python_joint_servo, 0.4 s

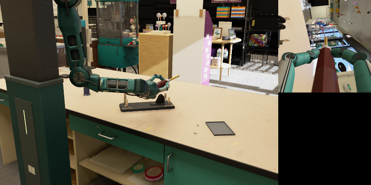R joints 52 -1 86 62 -71 -45, 497 -212 167, 99 -10 8, -12 -57 81, 24, tips 0 -20 151, 20 12 151, -15 9 151. Torso joints 728. Base. Camera -717 -969 543, 76 58 -28, 60 -80 -1
arm.servo_j([0.907, -0.010, 1.505, 1.089, -1.240, -0.781])
arm.gripper.move(0.024)
arm.move_thumb(0.000, -0.020, 0.151)
arm.move_index(0.020, 0.012, 0.151)
arm.move_middle(-0.015, 0.009, 0.151)
torso.move(0.728)
base.move(0.000, 0.000, 0.000)

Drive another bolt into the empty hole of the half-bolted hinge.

arm.servo_j([0.838, -0.018, 1.601, 0.973, -1.294, -0.932])
arm.gripper.move(0.009)
arm.move_thumb(0.002, -0.004, 0.143)
arm.move_index(-0.018, 0.003, 0.129)
arm.move_middle(0.013, 0.002, 0.134)
